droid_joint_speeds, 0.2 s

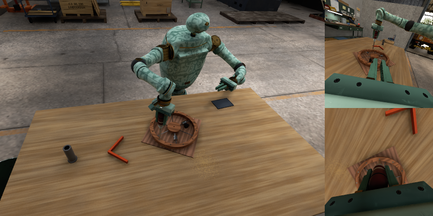R joints 117 61 -97 69 -130 115 29, 579 -513 952, 5 -9 -99, -87 -50 0, 35. L joints 63 38 -58 109 -71 38 -66, 497 -21 962, 7 -99 -9, -100 -7 0, 10. Torso joints 211. Base. Camera 1128 -873 1631, -62 41 -66, 50 86 6

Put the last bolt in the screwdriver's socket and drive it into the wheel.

[-0.02, 0.00, 0.00, -0.04, 0.01, -0.02, -0.02, 0.78, 0.00, 0.00, 0.00, 0.00, 0.00, 0.00, 0.00, 0.91, 0.000, 0.000, 0.000, 0.00]
